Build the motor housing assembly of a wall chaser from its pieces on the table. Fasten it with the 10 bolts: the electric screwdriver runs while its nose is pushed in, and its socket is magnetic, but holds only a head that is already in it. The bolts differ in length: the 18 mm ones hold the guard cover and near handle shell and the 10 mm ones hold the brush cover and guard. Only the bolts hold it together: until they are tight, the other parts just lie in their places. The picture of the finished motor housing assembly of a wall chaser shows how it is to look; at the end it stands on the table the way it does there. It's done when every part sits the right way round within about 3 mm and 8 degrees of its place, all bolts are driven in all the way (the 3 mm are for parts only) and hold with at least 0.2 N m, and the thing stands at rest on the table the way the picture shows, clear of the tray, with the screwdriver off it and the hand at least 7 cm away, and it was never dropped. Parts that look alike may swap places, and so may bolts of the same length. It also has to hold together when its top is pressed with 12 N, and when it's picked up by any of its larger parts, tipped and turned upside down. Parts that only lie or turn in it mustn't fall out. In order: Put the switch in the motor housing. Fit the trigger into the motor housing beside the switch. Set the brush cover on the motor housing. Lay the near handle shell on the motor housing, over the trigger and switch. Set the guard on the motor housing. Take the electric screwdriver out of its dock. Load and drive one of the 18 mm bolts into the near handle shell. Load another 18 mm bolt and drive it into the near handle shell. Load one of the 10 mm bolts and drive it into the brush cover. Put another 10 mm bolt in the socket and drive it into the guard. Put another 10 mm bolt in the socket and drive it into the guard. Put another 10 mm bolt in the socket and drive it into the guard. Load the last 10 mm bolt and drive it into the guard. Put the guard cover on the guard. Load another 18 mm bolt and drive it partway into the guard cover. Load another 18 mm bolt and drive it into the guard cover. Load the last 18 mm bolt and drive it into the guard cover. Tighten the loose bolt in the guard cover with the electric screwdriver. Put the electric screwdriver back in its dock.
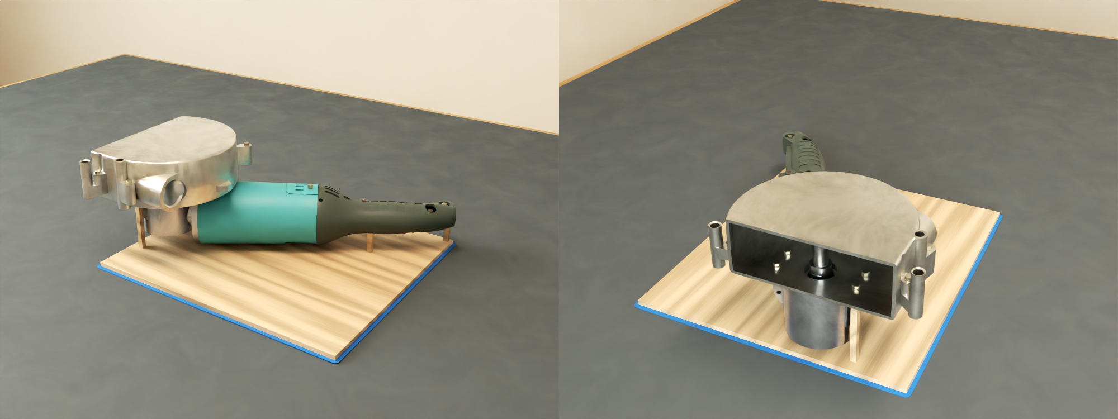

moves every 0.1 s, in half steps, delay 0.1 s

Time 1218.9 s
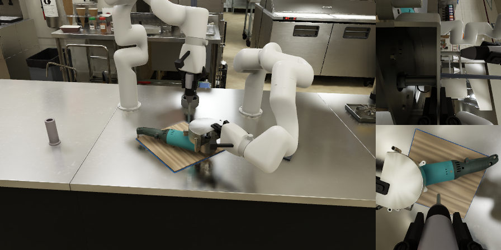C529 R504602517490598483416501555038e432526598 L530635492441499581501400499002e590579523

L500504500
hold
L500500500
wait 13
L500500500500500500514
L500500500500500500510
hold
hold
hold
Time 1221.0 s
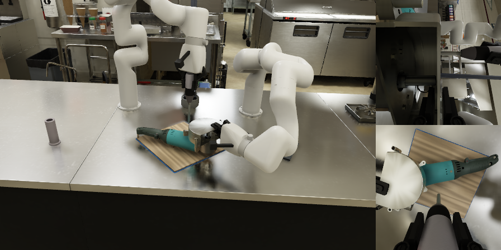C529 R504602517490598483416501555038e432526598 L530635492441499581500400499017e590579522

hold
hold
L503500499
L504500495
L507500490
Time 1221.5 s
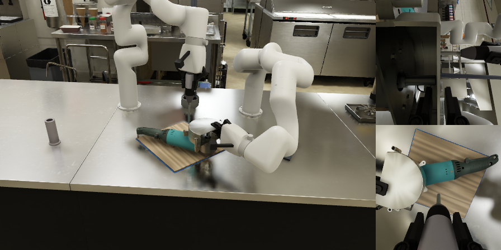C529 R504602517490598483416501555038e432526598 L531635491441499581501400499016e590579522

L511500485
L515500478
L519500474
L519498474
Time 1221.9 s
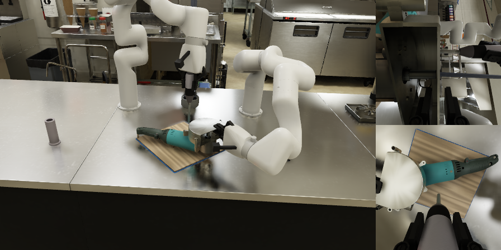C529 R504602517490598483416501555038e432526598 L534635487441499581500400499016e591584521

L522496473
L523490469
L523486469500500500540
L520484472500502500540
